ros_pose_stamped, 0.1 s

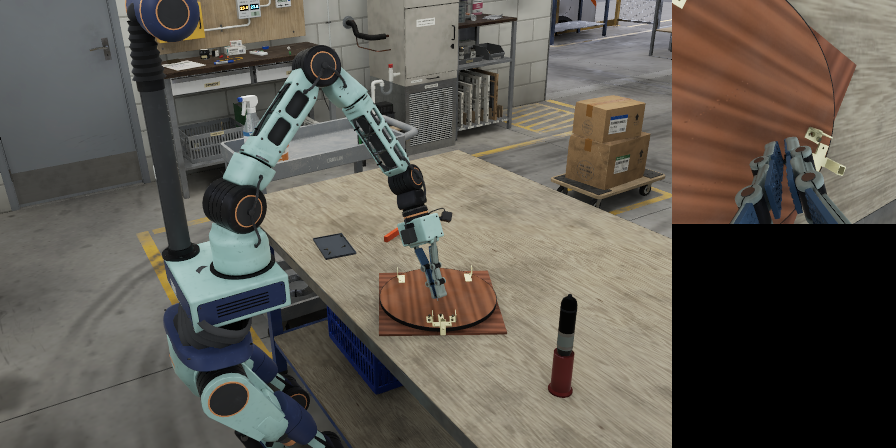R 466 -144 826, 1 -48 -88, 21 -86 47, 6. Base. Camera -314 -1274 1635, 38 83 -41, 90 -44 -6
pose: {position: {x: 0.4662, y: -0.1441, z: 0.8262}, orientation: {x: 0.963, y: 0.102, z: -0.020, w: 0.247}}
gripper: {position: 0.0058}
base: {forward: 0.0000, left: 0.0000, turn_left: 0.000}

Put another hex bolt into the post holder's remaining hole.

pose: {position: {x: 0.4589, y: -0.1617, z: 0.8282}, orientation: {x: 0.945, y: 0.261, z: -0.026, w: 0.194}}
gripper: {position: 0.0000}
